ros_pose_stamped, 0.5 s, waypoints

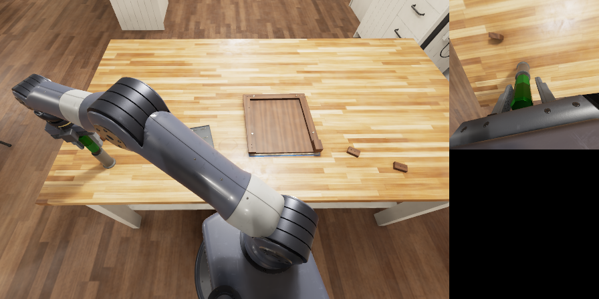R 464 492 901, 0 0 -100, -6 -100 1, 48. Base. Camera 7 141 1480, 50 -11 -86, -22 -98 0
pose: {position: {x: 0.4635, y: 0.4917, z: 0.9007}, orientation: {x: 1.000, y: -0.031, z: -0.001, w: 0.002}}
gripper: {position: 0.0482}
base: {forward: 0.0000, left: 0.0000, turn_left: 0.000}

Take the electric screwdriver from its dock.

pose: {position: {x: 0.4641, y: 0.4919, z: 0.8887}, orientation: {x: 1.000, y: -0.031, z: 0.000, w: -0.002}}
gripper: {position: 0.0082}
